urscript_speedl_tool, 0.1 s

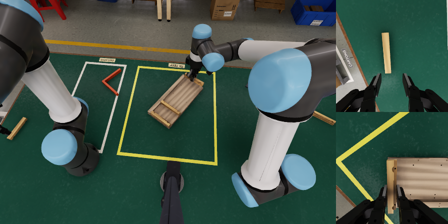R 140 776 629, 0 100 -1, -62 -1 -79, 18. L -750 755 309, 0 100 0, 93 0 -36, 47. Camera 845, 0 88 47, 100 0 0

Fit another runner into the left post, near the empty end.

speedl(in_tool([0.000, 0.000, 0.000, 0.00, 0.00, 0.00]), a=5) # right
rq_move(225) # right
speedl(in_tool([-0.047, -0.032, 0.006, 0.01, 0.02, -0.15]), a=5) # left
rq_move(116) # left
